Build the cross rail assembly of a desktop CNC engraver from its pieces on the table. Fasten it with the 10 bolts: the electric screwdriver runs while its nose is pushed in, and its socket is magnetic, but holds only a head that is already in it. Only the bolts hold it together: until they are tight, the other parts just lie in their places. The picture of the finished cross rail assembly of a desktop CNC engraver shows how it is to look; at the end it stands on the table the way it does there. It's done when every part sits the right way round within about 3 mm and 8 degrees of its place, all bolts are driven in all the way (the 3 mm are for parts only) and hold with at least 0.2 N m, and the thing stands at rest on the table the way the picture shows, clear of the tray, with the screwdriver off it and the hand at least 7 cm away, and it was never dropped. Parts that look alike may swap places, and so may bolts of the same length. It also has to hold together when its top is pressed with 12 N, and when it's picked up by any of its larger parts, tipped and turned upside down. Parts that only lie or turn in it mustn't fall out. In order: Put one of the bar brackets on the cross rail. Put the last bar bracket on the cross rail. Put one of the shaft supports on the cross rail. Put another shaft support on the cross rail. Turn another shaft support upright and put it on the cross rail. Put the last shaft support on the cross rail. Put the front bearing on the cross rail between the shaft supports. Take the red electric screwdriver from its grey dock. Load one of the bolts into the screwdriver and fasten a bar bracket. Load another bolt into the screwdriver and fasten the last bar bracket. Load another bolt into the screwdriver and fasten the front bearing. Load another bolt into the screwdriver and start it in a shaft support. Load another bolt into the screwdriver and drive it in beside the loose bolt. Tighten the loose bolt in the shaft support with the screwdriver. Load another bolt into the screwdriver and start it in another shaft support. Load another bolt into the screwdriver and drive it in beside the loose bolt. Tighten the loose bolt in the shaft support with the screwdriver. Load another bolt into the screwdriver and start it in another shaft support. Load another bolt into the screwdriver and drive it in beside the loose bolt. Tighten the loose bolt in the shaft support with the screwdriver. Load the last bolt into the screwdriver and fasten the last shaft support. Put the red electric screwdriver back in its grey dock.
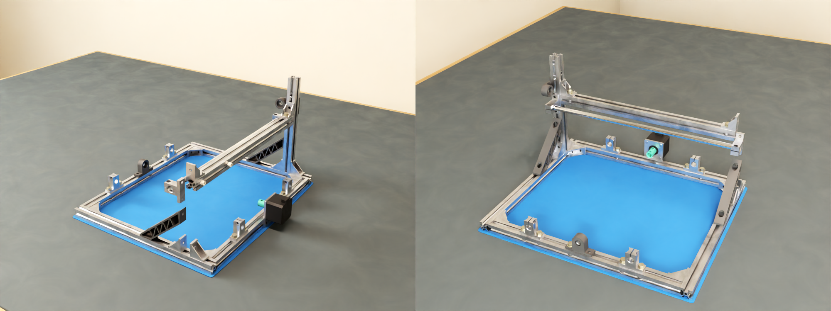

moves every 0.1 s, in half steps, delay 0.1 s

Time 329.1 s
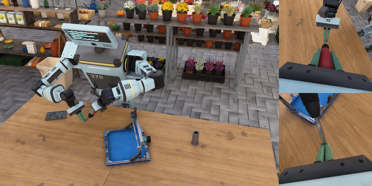C532 R404782615551578464442501419003e314753679 L424751601448577536568511573031e523701611

L500504498480530517500
L502504500480530517500e502510500
Re498494498 L504504503480530517500
L503504505479530514500e504506501
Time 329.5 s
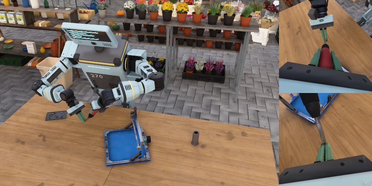C532 R404782614551578464442501419003e314751679 L425751601447577537580529553031e524704612

L503508507481530515500
L499494504479530514500
L497504506481530513500
L495502503481530513500
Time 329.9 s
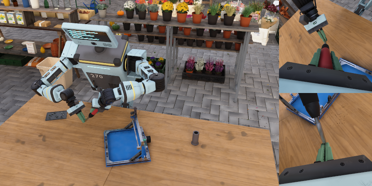C532 R404782615551578465442501419003e314752679 L425751601447577536585544529031e524706612

L496502501481530515500
L496502499481530515500
L500502498481530515500
L502502498481530515500
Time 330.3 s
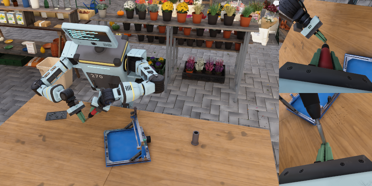C532 R404782614551578464442501419003e314752679 L424752601448577537584555503031e524708611

L502504500500500500500e502496500
L499504504531452478500
L497500506552422461500
L495498503558414456500e494466501
